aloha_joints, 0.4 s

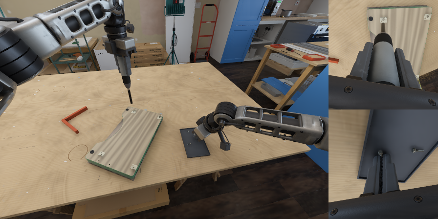R joints 70 41 -92 101 -117 60 -155, 475 -118 18, 26 22 -94, -65 76 0, 2. L joints 98 20 -82 48 -91 104 -2, 589 195 265, 0 0 -100, -50 -87 0, 32. Torso joints 367. Base. Head 4 42. Camera 123 6 487, 74 5 -67, 7 -100 0
[1.718, 0.356, -1.426, 0.833, -1.597, 1.812, -0.039, 0.29, 1.226, 0.716, -1.614, 1.765, -2.036, 1.039, -2.699, 0.02, 0.367, 0.000, 0.000, 0.000, 0.069, 0.732]

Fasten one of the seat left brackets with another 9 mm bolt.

[1.720, 0.357, -1.425, 0.835, -1.596, 1.814, -0.037, 0.00, 1.263, 0.752, -1.596, 1.825, -2.004, 1.084, -2.692, 0.00, 0.367, 0.000, 0.000, 0.000, 0.067, 0.733]
